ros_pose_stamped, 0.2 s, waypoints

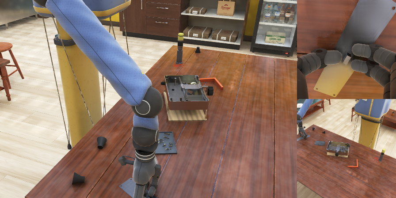R 616 -834 9, 0 0 -100, 1 100 0, 17, tips 0 -20 158, 15 19 160, -15 19 160. Base. Camera 850 -1467 757, -29 82 -48, 94 34 1
pose: {position: {x: 0.6160, y: -0.8338, z: 0.0092}, orientation: {x: -0.006, y: -1.000, z: -0.001, w: 0.001}}
gripper: {position: 0.0168}
thumb: {thumb_x: 0.0000, thumb_y: -0.0203, thumb_z: 0.1582}
index: {index_x: 0.0152, index_y: 0.0188, index_z: 0.1598}
middle: {middle_x: -0.0152, middle_y: 0.0192, middle_z: 0.1600}
base: {forward: 0.0000, left: 0.0000, turn_left: 0.000}

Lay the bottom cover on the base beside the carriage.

pose: {position: {x: 0.6157, y: -0.8337, z: 0.0054}, orientation: {x: -0.006, y: -1.000, z: -0.003, w: -0.003}}
gripper: {position: 0.0115}
thumb: {thumb_x: 0.0000, thumb_y: -0.0162, thumb_z: 0.1567}
index: {index_x: 0.0152, index_y: 0.0158, index_z: 0.1583}
middle: {middle_x: -0.0152, middle_y: 0.0162, middle_z: 0.1585}
